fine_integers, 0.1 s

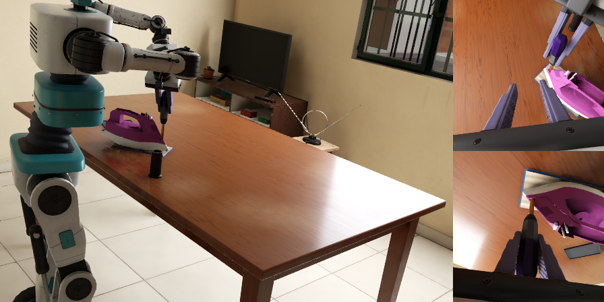R 452 213 176, 28 40 -87, -81 58 1, 29. L 506 320 252, 12 -52 -85, -98 -22 0, 43. Base. Camera -276 -1712 726, 44 84 -32, 89 -43 12
45228,21315,17623,-12235,23776,3281,2910,50623,31961,25225,21260,-17071,6114,4345,0,0,0

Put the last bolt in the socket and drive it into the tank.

45169,21138,17507,-12284,23886,3161,1901,50635,31961,25212,21257,-17067,6111,4345,1,0,-2
